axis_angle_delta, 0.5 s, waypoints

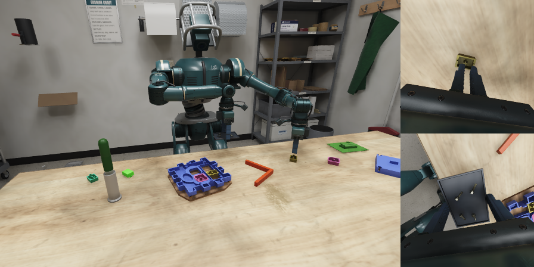R 372 49 116, 0 0 -100, 100 -10 0, 78. L 505 341 53, 0 0 -100, -79 61 1, 12. Base. Camera 1241 -264 466, -92 20 -35, 22 98 -2

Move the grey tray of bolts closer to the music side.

right position: 0.8 6.0 -5.3; rotation: 0.07 -0.02 1.00 4.5; gripper: 6.8
left position: 0.0 0.0 0.0; rotation: -0.82 -0.57 0.13 0.1
base: 0.0 0.0 0.0
